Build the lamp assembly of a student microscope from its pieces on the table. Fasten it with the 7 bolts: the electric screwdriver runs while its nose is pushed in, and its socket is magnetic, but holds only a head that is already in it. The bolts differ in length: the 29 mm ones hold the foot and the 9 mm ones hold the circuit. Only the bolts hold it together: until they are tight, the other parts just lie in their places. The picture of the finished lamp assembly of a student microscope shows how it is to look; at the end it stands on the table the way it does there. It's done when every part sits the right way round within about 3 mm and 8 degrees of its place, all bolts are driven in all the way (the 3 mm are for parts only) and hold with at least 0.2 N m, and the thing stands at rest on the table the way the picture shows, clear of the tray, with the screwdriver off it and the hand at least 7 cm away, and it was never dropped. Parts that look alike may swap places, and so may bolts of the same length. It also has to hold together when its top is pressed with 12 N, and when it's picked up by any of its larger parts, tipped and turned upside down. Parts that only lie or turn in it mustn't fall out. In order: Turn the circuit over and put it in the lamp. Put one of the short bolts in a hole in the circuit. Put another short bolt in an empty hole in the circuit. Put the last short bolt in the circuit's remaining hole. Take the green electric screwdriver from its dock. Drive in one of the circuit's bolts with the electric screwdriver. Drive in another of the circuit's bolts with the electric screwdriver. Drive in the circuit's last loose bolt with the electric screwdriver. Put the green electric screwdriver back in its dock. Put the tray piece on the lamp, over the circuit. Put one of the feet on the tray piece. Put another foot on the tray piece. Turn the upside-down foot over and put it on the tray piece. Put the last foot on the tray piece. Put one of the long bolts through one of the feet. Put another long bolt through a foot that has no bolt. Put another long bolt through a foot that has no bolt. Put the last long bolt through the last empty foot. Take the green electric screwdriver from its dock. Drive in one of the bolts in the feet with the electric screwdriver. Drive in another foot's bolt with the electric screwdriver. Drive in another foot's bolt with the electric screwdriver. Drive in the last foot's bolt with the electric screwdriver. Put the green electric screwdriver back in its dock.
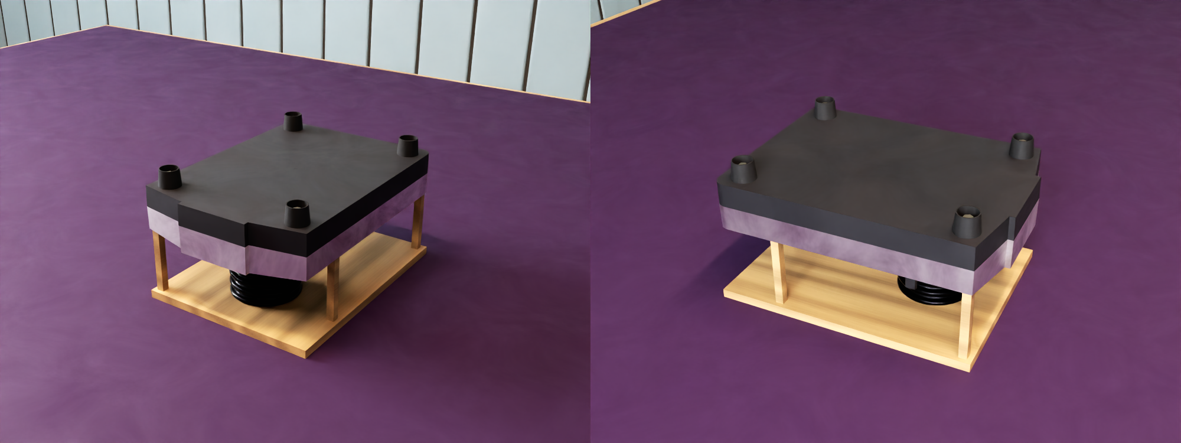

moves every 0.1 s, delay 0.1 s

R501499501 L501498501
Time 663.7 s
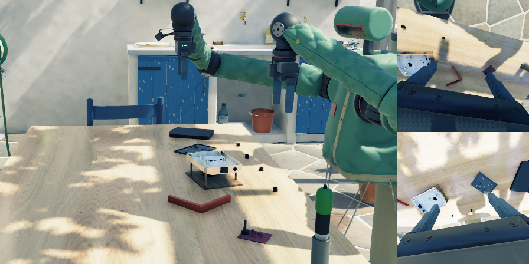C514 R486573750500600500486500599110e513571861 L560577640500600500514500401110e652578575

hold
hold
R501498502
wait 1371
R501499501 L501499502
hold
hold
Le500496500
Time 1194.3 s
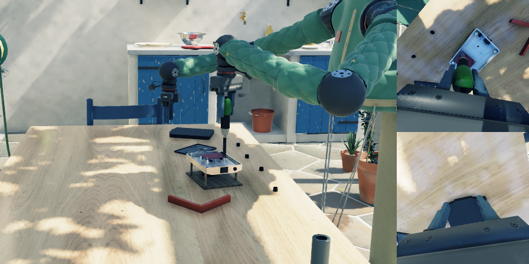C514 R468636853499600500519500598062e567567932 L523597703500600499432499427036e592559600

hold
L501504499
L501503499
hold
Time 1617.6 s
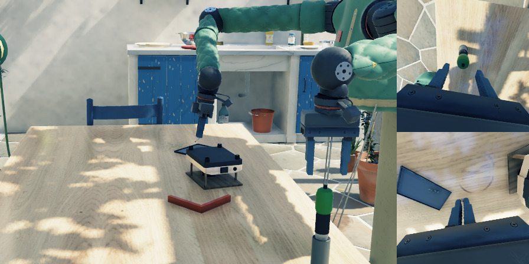C514 R501627752487599495517498402006e515527872 L568591531501600500400501497059e684514577

R497490469503500483500
R497489469503500483500
R497490470503501483500
R497489470503501483500
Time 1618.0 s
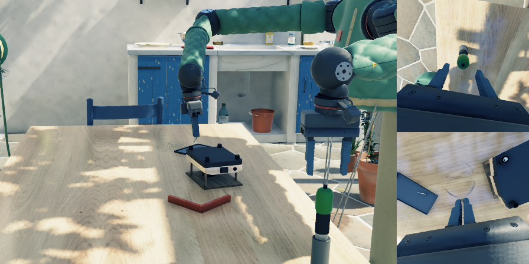C514 R499623737515599500516498401006e511529857 L568591530501600500400501497059e684513577

R497491469503500483500e497516451
R496492469503500483500
R496492469504501483500
R497493471504500484500
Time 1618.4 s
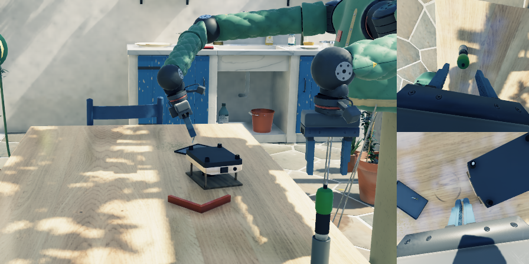C514 R496620723540591504515498401006e510535839 L568591531501600500400501497059e685513577

R497494473503500486500
R498496477503501487500e506516451
R498497485502500491500
R499497492501500495500
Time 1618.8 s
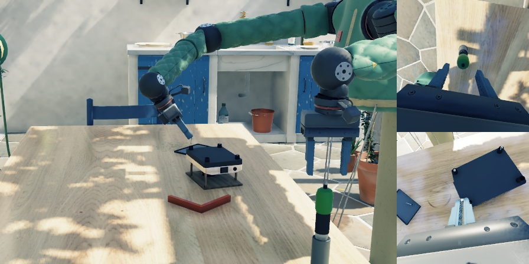C514 R494618711560579508513499401006e511542820 L568591530501600500400501497059e685514577

R500497498
hold
R501499501
hold
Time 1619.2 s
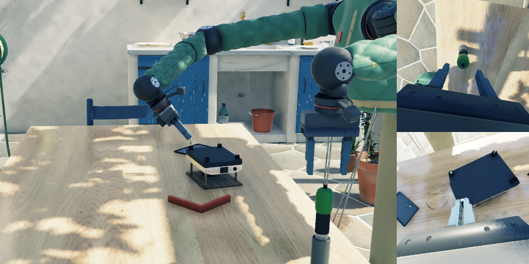C514 R494617708564576508513499401006e511544816 L568591531501600500400501497059e685514577

hold
hold
hold
hold
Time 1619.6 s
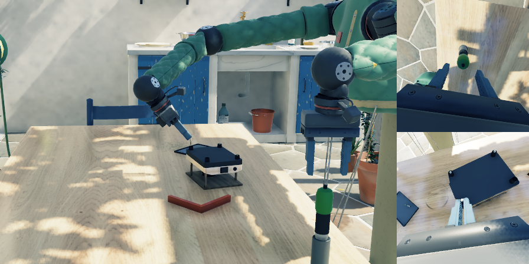C514 R494617708564576508513499401006e511544816 L568591530501600500400501497059e685514577

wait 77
R501500501
R501501502501501500500
R502503502
R502505501502502499500
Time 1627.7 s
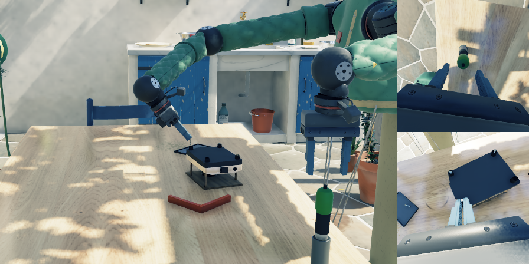C514 R494618708564576508513500401006e511544816 L568591531501600500400501497059e685514577

R501505501
R501503501
R501501502
R501500502
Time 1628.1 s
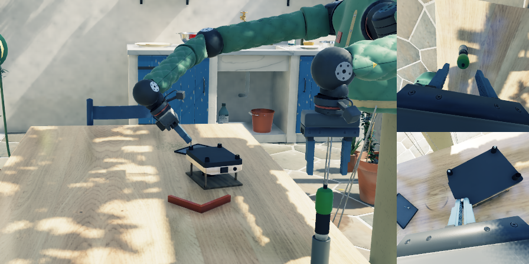C514 R494621708565575509511502401006e512546815 L568591530501600500400501497059e685514577

hold
R501499501
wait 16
R501499501
R501500501
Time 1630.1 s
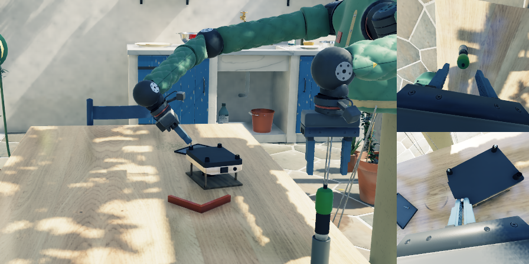C514 R494621708565575509511502401006e512546815 L568591531501600500400501497059e685514577

R502502501
R502502501
R501501501
hold
